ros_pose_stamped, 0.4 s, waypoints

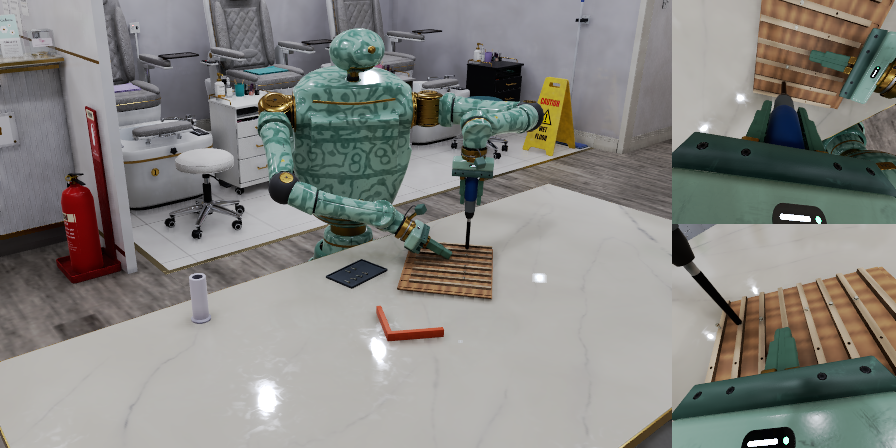R 491 215 31, 29 83 -48, 94 -33 1, 0. L 441 289 171, 1 0 -100, -33 -94 0, 34. Base. Camera 2152 -286 816, -92 10 -38, 11 99 0
right_pose: {position: {x: 0.4913, y: 0.2148, z: 0.0312}, orientation: {x: -0.700, y: -0.500, z: -0.418, w: 0.293}}
right_gripper: {position: 0.0000}
left_pose: {position: {x: 0.4411, y: 0.2891, z: 0.1714}, orientation: {x: -0.986, y: 0.170, z: -0.003, w: 0.000}}
left_gripper: {position: 0.0342}
base: {forward: 0.0000, left: 0.0000, turn_left: 0.000}

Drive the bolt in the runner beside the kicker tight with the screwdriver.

right_pose: {position: {x: 0.4920, y: 0.2136, z: 0.0210}, orientation: {x: -0.711, y: -0.500, z: -0.403, w: 0.285}}
left_pose: {position: {x: 0.4417, y: 0.2893, z: 0.1629}, orientation: {x: -0.985, y: 0.170, z: -0.009, w: -0.004}}
left_gripper: {position: 0.0000}
base: {forward: -0.0002, left: 0.0004, turn_left: 0.000}
